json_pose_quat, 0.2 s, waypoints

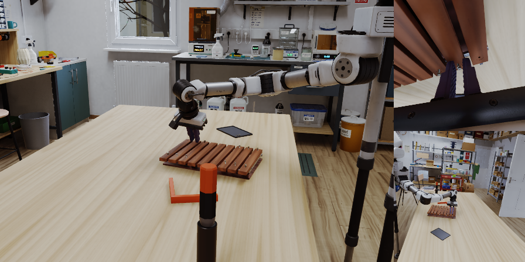R 754 -120 57, -10 -44 -89, 95 -31 5, 12. Base. Camera 547 1205 494, 14 -95 -29, -99 -15 1
{"arm": {"position": [0.754, -0.120, 0.057], "rotation": [0.152, 0.791, 0.567, -0.171], "gripper": 0.012}, "base": [0.000, 0.000, 0.000]}

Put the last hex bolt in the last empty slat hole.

{"arm": {"position": [0.753, -0.120, 0.062], "rotation": [0.154, 0.791, 0.567, -0.173]}}
